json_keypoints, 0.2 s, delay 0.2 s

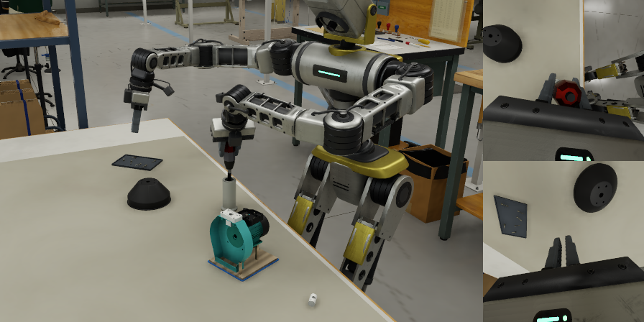R 463 -450 191, 18 -9 -98, 51 86 1, 9. L 350 -147 174, -25 -45 -86, -88 48 0, 30. Base. Camera 1278 920 724, -62 -68 -38, -74 67 1
{"right": {"points": [441.4, -438.9, 308.9, 455.3, -462.3, 191.1, 470.3, -437.1, 191.5]}, "left": {"points": [379.4, -93.1, 276.9, 327.8, -135.4, 174.1, 371.8, -159.5, 174.2]}, "base": [0.0, 0.0, 0.000]}

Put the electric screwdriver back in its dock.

{"right": {"points": [442.2, -438.2, 308.9, 455.3, -463.7, 191.4, 470.2, -438.1, 191.3]}, "left": {"points": [378.7, -93.0, 241.0, 331.7, -137.7, 138.0, 367.0, -156.9, 138.1]}, "base": [-0.2, 0.0, 0.000]}
